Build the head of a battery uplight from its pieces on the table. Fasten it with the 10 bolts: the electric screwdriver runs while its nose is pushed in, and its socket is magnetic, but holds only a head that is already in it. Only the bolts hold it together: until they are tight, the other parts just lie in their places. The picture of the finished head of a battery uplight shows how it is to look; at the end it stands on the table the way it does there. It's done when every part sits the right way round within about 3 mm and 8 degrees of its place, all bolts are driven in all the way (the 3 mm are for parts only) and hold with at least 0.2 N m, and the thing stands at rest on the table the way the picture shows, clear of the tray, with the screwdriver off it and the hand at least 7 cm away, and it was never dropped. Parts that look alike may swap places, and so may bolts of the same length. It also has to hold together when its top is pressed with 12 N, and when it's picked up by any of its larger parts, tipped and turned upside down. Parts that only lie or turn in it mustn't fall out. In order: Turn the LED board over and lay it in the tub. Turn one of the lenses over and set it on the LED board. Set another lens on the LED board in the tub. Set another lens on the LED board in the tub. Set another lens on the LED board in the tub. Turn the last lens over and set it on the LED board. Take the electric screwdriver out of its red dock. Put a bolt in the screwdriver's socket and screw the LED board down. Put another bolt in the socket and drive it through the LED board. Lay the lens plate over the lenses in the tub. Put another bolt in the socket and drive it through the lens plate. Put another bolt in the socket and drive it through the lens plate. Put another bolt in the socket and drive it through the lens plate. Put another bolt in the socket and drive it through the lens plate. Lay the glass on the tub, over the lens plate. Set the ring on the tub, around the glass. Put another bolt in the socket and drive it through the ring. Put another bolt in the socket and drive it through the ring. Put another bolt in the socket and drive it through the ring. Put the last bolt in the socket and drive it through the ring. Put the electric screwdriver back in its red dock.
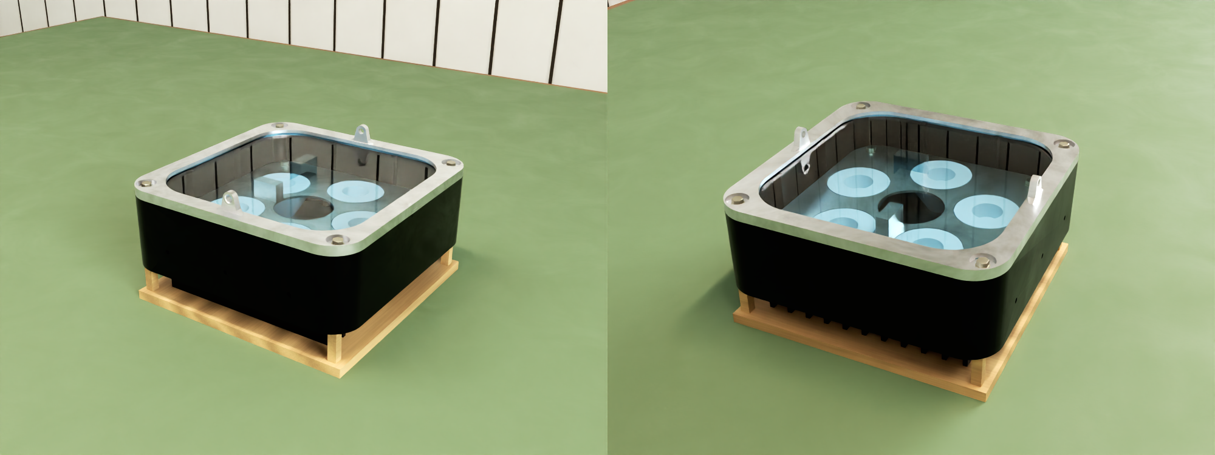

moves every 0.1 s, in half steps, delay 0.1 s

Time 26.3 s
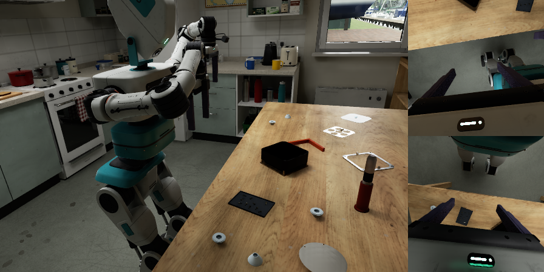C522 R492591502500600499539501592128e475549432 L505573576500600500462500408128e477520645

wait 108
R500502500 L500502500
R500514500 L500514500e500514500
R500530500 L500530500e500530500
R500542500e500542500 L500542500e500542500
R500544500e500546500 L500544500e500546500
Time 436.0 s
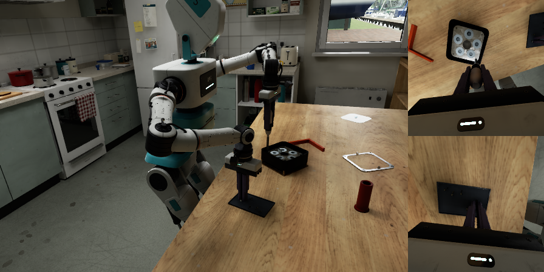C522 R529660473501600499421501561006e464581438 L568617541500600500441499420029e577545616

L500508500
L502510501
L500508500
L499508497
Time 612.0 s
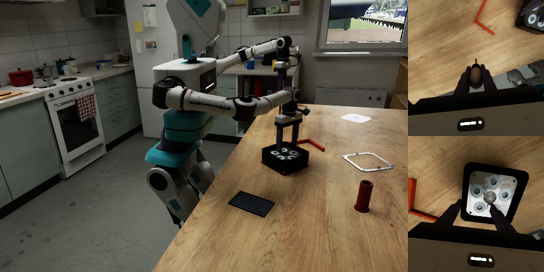C522 R591647548501600500413501451084e534580501 L604601627500600500441500420029e556554682

hold
hold
hold
hold
hold
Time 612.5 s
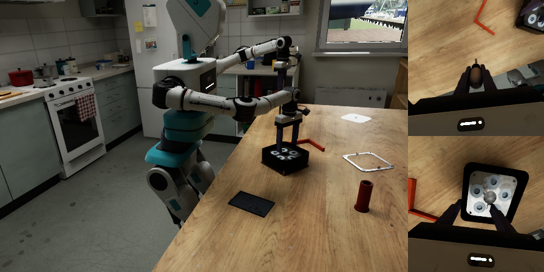C522 R591647548501600500413501451084e534580501 L604601627500600500441500420029e556554682

hold
hold
hold
hold
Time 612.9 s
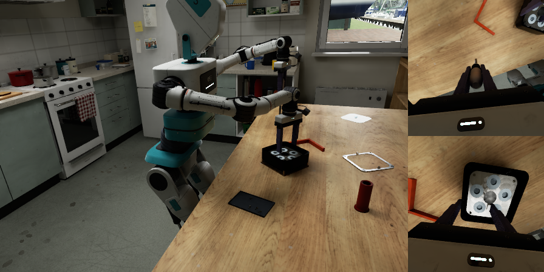C522 R591647548501600500413501451084e534580501 L604601627500600500441500420029e556554682

hold
hold
hold
hold
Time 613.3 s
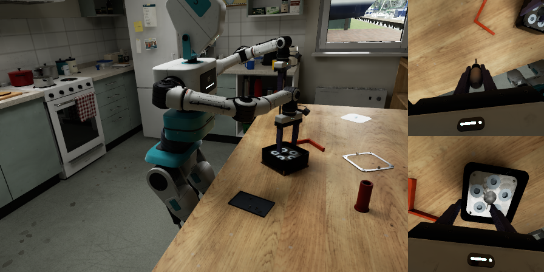C522 R591647548501600500413501451084e534580501 L604601627500600500441500420029e556554682

hold
hold
hold
hold
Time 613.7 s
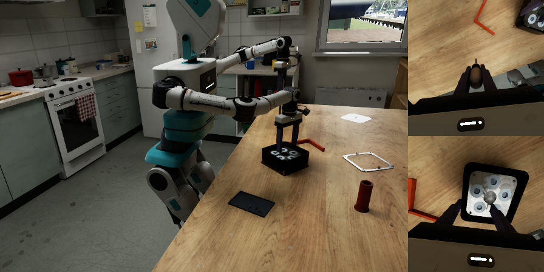C522 R591647548501600500413501451084e534580501 L604601627500600500441500420029e556554682

hold
hold
hold
hold
hold
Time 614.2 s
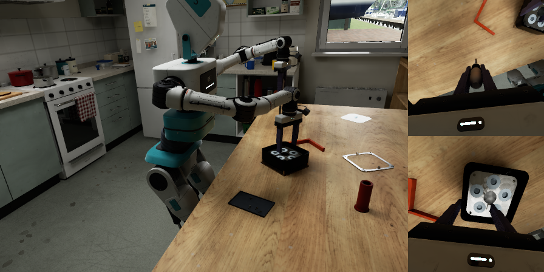C522 R591647548501600500413501451084e534580501 L604601627500600500441500420029e556554682

hold
hold
hold
hold
hold
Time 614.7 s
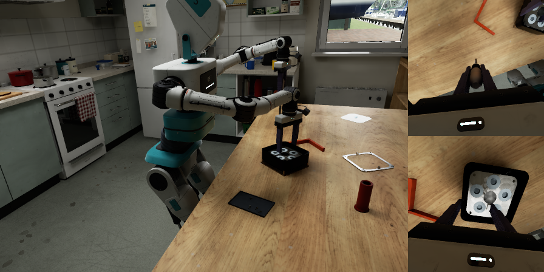C522 R591647548501600500413501451084e534580501 L604601627500600500441500420029e556554682

hold
hold
hold
R500500500501500498460
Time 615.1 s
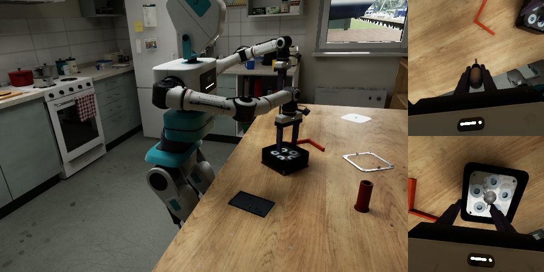C522 R591647548501600500413501451084e534580501 L604601627500600500441500420029e556554682

hold
hold
hold
hold
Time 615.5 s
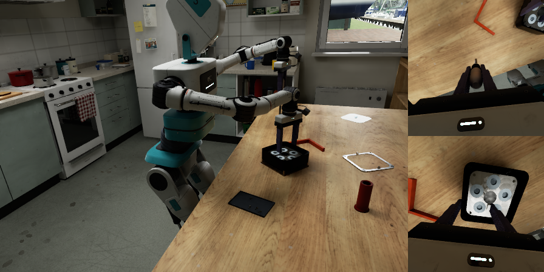C522 R591647548501600500413501451084e534580501 L604601627500600500441500420029e556554682

hold
hold
hold
hold
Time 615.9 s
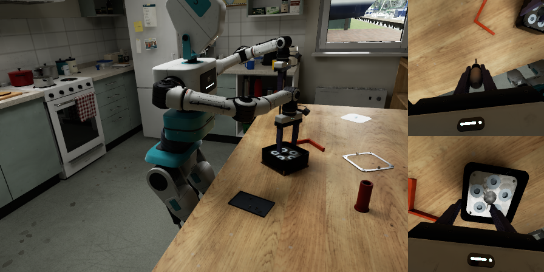C522 R591647548501600500413501451084e534580501 L604601627500600500441500420029e556554682

hold
hold
hold
hold
hold
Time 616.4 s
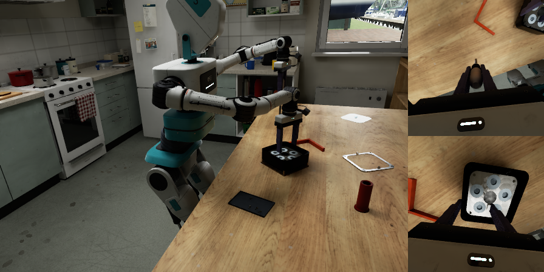C522 R591647548501600500413501451084e534580501 L604601627500600500441500420029e556554682

hold
hold
hold
hold
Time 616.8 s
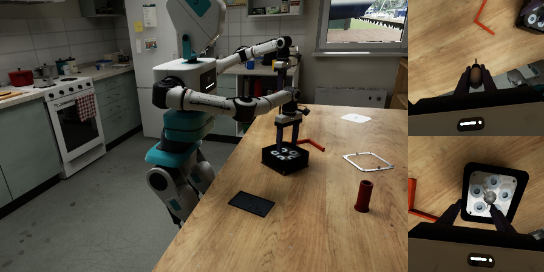C522 R591647548501600500413501451084e534580500 L604601627500600500441500420029e556554682

hold
hold
hold
hold
hold
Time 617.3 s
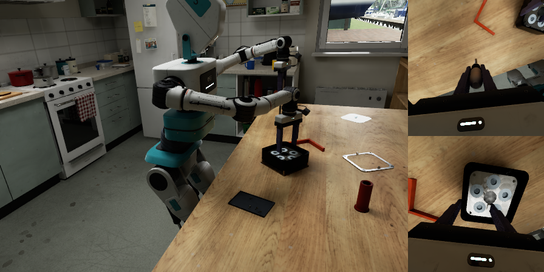C522 R591647548501600500413501451084e534580500 L604601627500600500441500420029e556554682

hold
hold
hold
hold
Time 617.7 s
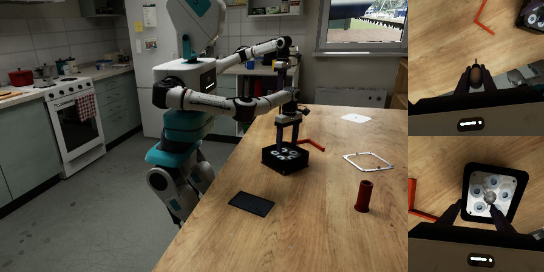C522 R591647548501600500413501451084e534580501 L604601627500600500441500420029e556554682

hold
hold
hold
hold
hold
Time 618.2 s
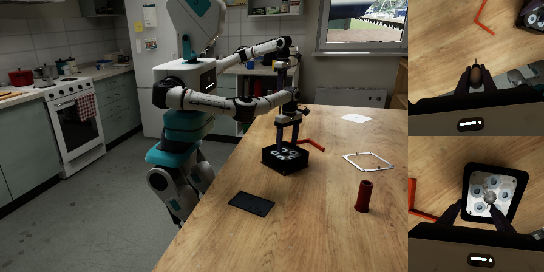C522 R591647548501600500413501451084e534580500 L604601627500600500441500420029e556554682

hold
hold
hold
hold
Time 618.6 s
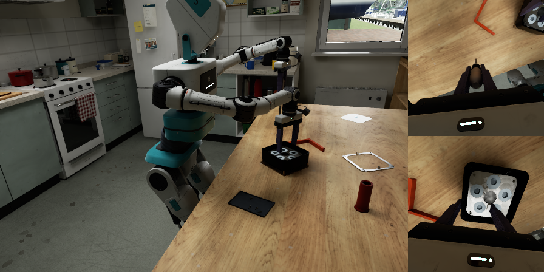C522 R591647548501600500413501451084e534580501 L604601627500600500441500420029e556554682

hold
hold
hold
hold
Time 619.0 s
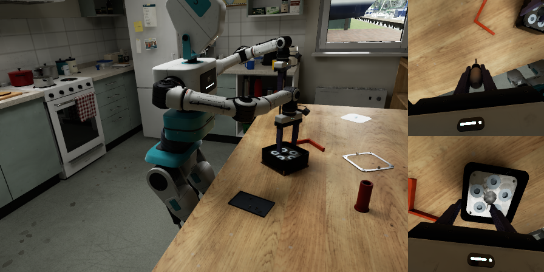C522 R591647548501600500413501451084e534580501 L604601627500600500441500420029e556554682

R500498500501500498514
hold
hold
hold
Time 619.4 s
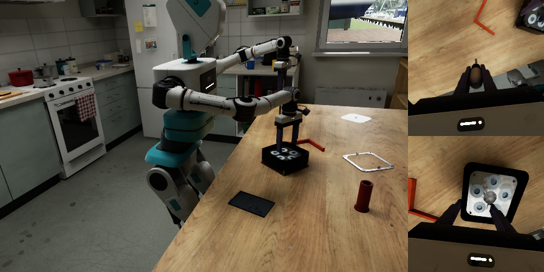C522 R591647548501600500413501451098e533580500 L604601627500600500441500420029e556554682

hold
R500498500
R500494500
R500486500
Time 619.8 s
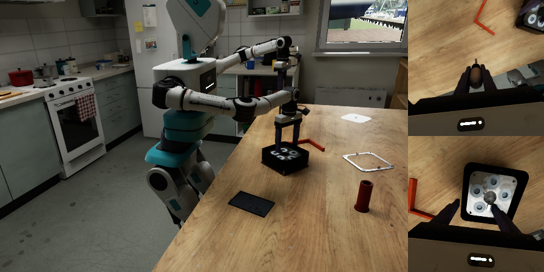C522 R591646548501600501413501451098e533580500 L604601627500600500441500420029e556554682

R500478500
R500476500
R500476500
R500480500
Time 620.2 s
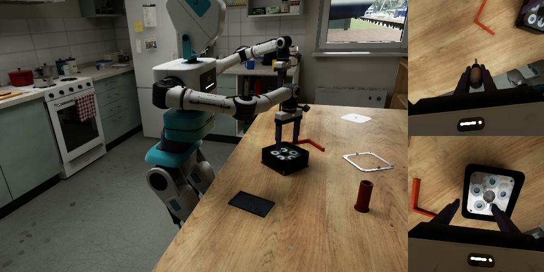C522 R591642548501600500413501451098e534578500 L603601627500600500441500420029e556554682

R500486500
R500492500
hold
hold
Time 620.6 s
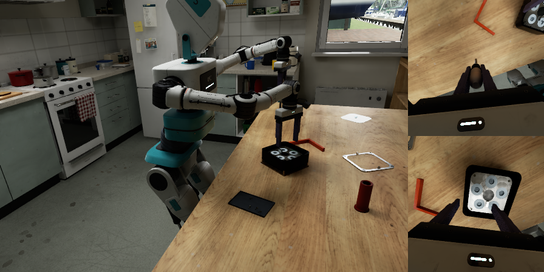C522 R591639548502600501413502451098e534577500 L604601627500600500441500420029e556554682

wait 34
R500500500500500500482
R500500500500492500500
R497502501500484500464
R496502503500470500500
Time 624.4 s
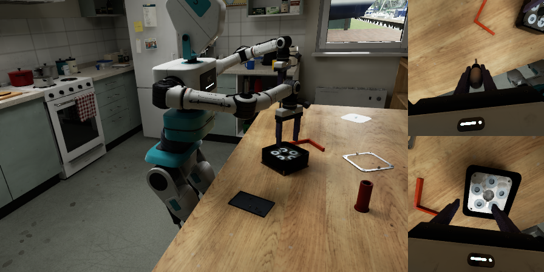C522 R591639548501600501415501448081e534577500 L604601627500600500441500420029e556554682

R494502503500454500473
R492500507500436500500
R491502509500424500482
R489502508500418500500
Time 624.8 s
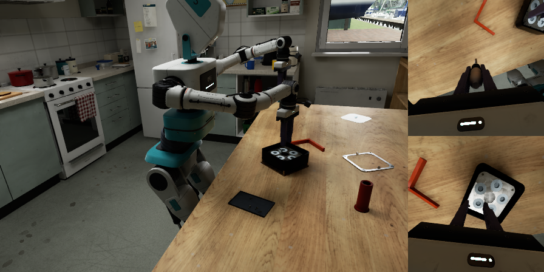C522 R589639549501600501442501418033e534576499 L603601627500600500441500420029e556554682

R489502508500416500485
R489502508500416500500
R489500508500416500500
R492500507500424500500
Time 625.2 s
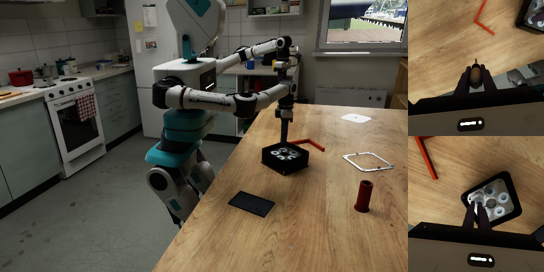C522 R587640550500600501502501400009e534575498 L604601627500600500441500420029e556554682

R492502507500436500500
R493502508500452500500
R495500504500468500500
R496500503500484500500
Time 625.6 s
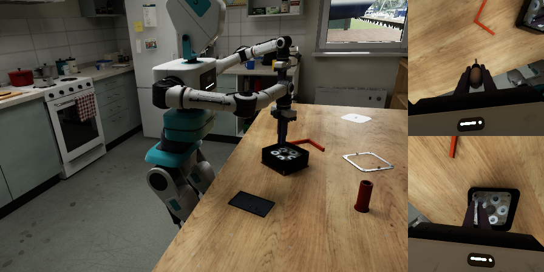C522 R586640552500600501545501411009e534575498 L603601627500600500441500420029e556554682

hold
hold
hold
hold
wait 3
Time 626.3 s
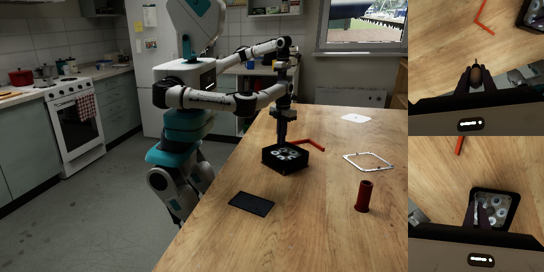C522 R586640552500600501548501412009e534575498 L604601627500600500441500420029e556554682

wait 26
R502500501
R505500503
R511500506
R515502506
R514508508
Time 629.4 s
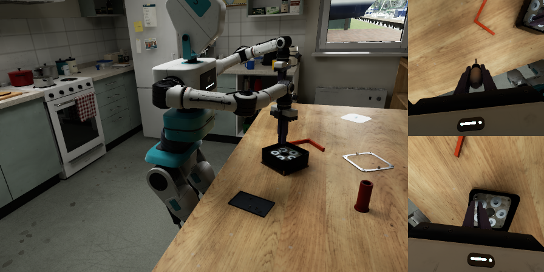C522 R588640553500600501548501412009e534575501 L603601627500600500441500420029e556554682

R511516506
R507520504
R501522503500498500500
R499518502
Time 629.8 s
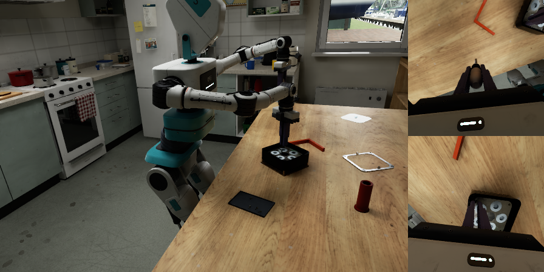C522 R590645554500600501549501413009e535577503 L604601627500600500441500420029e556554682

R500514500
R500510500
R501506498
R501502498
